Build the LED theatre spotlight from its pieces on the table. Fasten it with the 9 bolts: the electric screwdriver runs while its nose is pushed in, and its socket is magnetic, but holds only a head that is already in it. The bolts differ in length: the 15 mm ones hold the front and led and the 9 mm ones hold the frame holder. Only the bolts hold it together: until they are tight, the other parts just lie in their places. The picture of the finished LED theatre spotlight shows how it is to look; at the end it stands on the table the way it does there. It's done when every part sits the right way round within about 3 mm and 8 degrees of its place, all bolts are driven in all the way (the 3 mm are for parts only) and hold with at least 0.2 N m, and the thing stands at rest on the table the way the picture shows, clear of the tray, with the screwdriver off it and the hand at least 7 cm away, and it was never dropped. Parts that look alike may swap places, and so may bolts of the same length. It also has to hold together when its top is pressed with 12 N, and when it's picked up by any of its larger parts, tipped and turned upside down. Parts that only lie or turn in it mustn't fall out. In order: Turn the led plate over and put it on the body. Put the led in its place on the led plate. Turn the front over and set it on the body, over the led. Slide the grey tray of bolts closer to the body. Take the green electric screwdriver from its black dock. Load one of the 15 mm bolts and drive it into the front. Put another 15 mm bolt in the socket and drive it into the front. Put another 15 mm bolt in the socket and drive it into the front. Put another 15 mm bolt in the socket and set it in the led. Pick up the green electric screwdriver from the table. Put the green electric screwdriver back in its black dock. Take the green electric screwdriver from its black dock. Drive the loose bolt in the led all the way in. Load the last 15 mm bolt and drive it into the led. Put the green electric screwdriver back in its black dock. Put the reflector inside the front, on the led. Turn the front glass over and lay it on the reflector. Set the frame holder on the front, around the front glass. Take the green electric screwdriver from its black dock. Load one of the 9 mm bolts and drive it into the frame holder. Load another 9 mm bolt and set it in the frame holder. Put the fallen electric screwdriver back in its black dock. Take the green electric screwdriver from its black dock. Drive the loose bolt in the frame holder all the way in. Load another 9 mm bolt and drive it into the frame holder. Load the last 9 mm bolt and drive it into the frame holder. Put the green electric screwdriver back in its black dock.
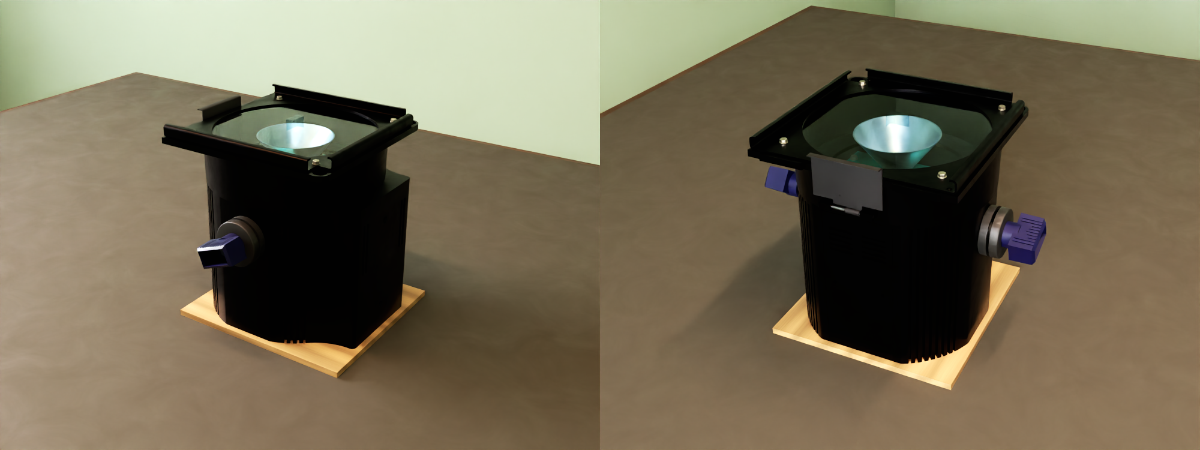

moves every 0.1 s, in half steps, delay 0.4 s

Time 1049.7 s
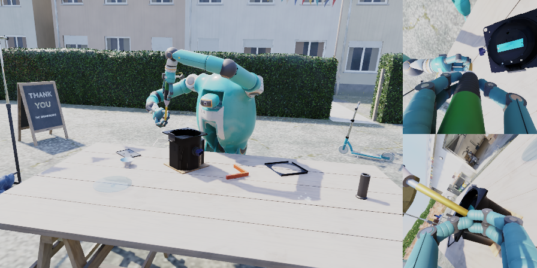C515 R450587649551522417441579485000t500496629i512505631m488504631e416569772 L453550642487597521537525411026t500522644i512478646m488478646e532508610

hold
R500500500
R500502500
R499504502
R499508502
R499512502
R499512502t500500499i500499500m500499500
R499508502
Rm500499499
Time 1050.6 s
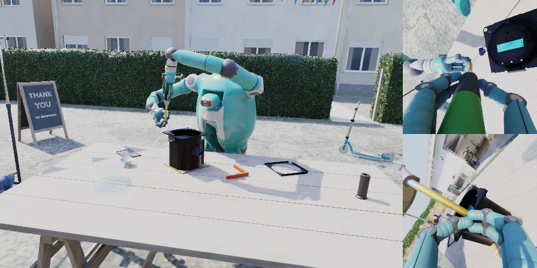C515 R450587649551522417441579484000t500496629i512504631m488504631e417570772 L453550642487597521537525411026t500522644i512478646m488478646e532508610

R502502501i500499499
Rt500502499
hold
hold
